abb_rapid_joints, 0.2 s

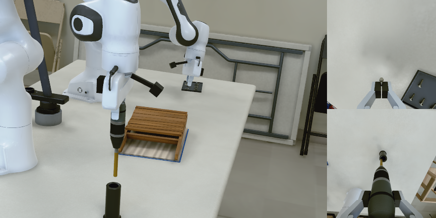R joints -1 -19 -24 142 -9 56 -24, 454 -544 303, 1 0 -100, 11 -99 0, 37. L joints -84 26 46 142 -13 34 -4, 425 574 58, -6 -31 -95, -41 88 -25, 2. Camera 829 -1693 751, -21 92 -34, 97 25 8
T_ROB_R: MoveAbsJ [-0.7,-19.2,-23.6,142.0,-8.9,55.8,-24.5], vmax, fine, tool0;
T_ROB_R: g_MoveTo 36.8;
T_ROB_L: MoveAbsJ [-83.8,26.1,45.7,142.2,-12.6,34.5,-3.9], vmax, fine, tool0;
T_ROB_L: g_MoveTo 1.6;

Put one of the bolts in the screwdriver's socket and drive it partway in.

T_ROB_R: MoveAbsJ [0.8,-22.6,-19.4,142.1,-8.4,59.6,-19.5], vmax, fine, tool0;
T_ROB_R: g_MoveTo 1.3;
T_ROB_L: MoveAbsJ [-85.5,27.9,51.4,141.6,-2.1,42.5,0.2], vmax, fine, tool0;
T_ROB_L: g_MoveTo 0.0;
